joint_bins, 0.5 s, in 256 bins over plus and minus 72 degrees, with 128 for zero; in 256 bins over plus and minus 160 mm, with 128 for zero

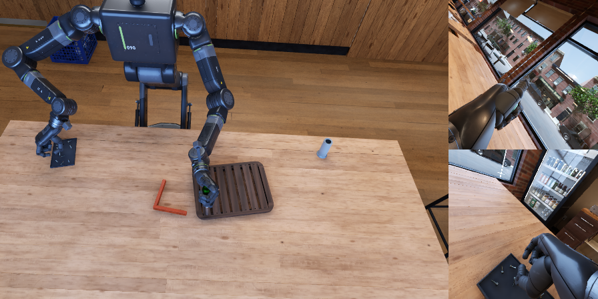R joints 45 60 -69 115 16 -87 118, 456 -345 797, 23 3 -97, 55 -83 10, 4, tips 18 33 106, 18 61 108, 6 43 74, -10 40 66, -22 39 59. L joints 43 24 -35 63 111 28 12, 742 282 967, 90 -44 7, -42 -90 -14, 0, tips 66 -94 79, 21 -39 74, 5 -37 73, -11 -31 68, -28 -41 74. Torso joints 284. Base. Camera 1212 330 1881, -61 3 -79, -2 100 6

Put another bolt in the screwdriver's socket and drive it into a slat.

128 128 128 128 128 128 128 11 128 128 128 128 128 128 128 128 128 128 128 128 128 128 128 128 128 128 128 127 128 129 0 128 128 128 128 128 128 128 128 128 128 128 128 128 128 128 128 128 128 128
